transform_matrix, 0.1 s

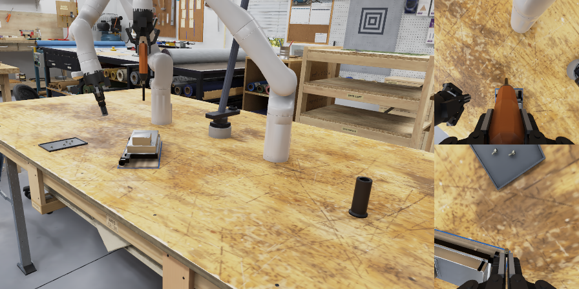R 411 -252 887, -8 32 -94, -53 -82 -23, 2. L 249 -209 1119, 0 -1 -100, -75 66 -1, 32. Camera 1137 976 1203, -72 -62 -31, -67 74 5
right matrix: 0.842 -0.533 -0.084 0.411 -0.483 -0.815 0.319 -0.252 -0.239 -0.228 -0.944 0.887; gripper: 0.002
left matrix: -0.664 -0.748 0.000 0.249 -0.748 0.664 -0.008 -0.209 0.006 -0.005 -1.000 1.119; gripper: 0.032

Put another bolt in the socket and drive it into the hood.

right matrix: 0.913 -0.396 -0.097 0.405 -0.332 -0.860 0.389 -0.252 -0.238 -0.323 -0.916 0.886; gripper: 0.000
left matrix: -0.664 -0.748 0.001 0.250 -0.748 0.664 -0.007 -0.208 0.005 -0.005 -1.000 1.118; gripper: 0.000
